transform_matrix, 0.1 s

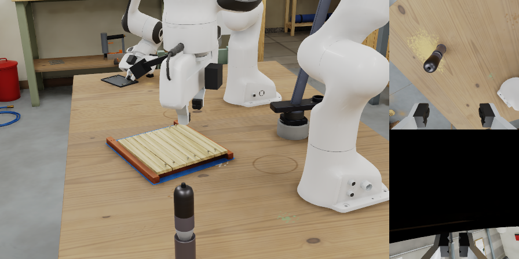R 462 -681 23, 55 50 -67, -58 80 12, 11. L 438 542 330, 0 0 -100, -50 -86 0, 60. Camera 587 1299 625, -18 -90 -40, -98 21 -2
right matrix: -0.595 -0.584 0.553 0.462 -0.322 0.803 0.501 -0.681 -0.736 0.120 -0.666 0.023; gripper: 0.011
left matrix: 0.864 -0.503 0.000 0.438 -0.503 -0.864 0.001 0.542 0.000 -0.001 -1.000 0.330; gripper: 0.060

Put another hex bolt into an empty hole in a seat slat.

right matrix: -0.584 -0.557 0.591 0.462 -0.331 0.828 0.453 -0.680 -0.741 0.069 -0.668 0.023
left matrix: 0.864 -0.503 0.001 0.438 -0.503 -0.864 0.001 0.543 0.000 -0.002 -1.000 0.330
